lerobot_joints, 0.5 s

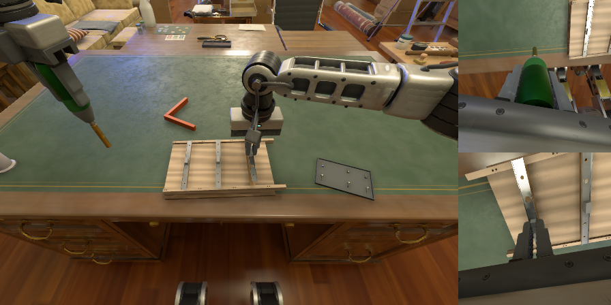R joints 83 24 -91 94 -97 86 -112, 443 -58 82, 0 1 -100, -4 100 1, 7. L joints 112 60 -94 104 -76 102 27, 417 286 262, 0 0 -100, -31 -95 0, 38. Torso joints 351. Base. Head 0 50. Camera 117 0 459, 64 0 -77, 0 -100 0
{"right_j1.pos": 82.9, "right_j2.pos": 23.8, "right_j3.pos": -90.9, "right_j4.pos": 93.9, "right_j5.pos": -96.5, "right_j6.pos": 86.5, "right_j7.pos": -111.7, "right_grip.pos": 6, "left_j1.pos": 112.0, "left_j2.pos": 60.1, "left_j3.pos": -93.7, "left_j4.pos": 103.8, "left_j5.pos": -75.7, "left_j6.pos": 102.0, "left_j7.pos": 26.7, "left_grip.pos": 34, "t1.pos": 350.7, "forward.pos": 0.0, "left.pos": 0.0, "turn_left.pos": 0.0, "pan.pos": -0.1, "tilt.pos": 50.0}

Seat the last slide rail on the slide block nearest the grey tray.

{"right_j1.pos": 80.8, "right_j2.pos": 23.7, "right_j3.pos": -92.3, "right_j4.pos": 93.1, "right_j5.pos": -98.5, "right_j6.pos": 84.4, "right_j7.pos": -112.1, "right_grip.pos": 0, "left_j1.pos": 112.1, "left_j2.pos": 60.1, "left_j3.pos": -93.6, "left_j4.pos": 103.8, "left_j5.pos": -75.6, "left_j6.pos": 102.2, "left_j7.pos": 26.7, "left_grip.pos": 0, "t1.pos": 350.8, "forward.pos": 0.0, "left.pos": 0.0, "turn_left.pos": 0.0, "pan.pos": 0.0, "tilt.pos": 50.0}
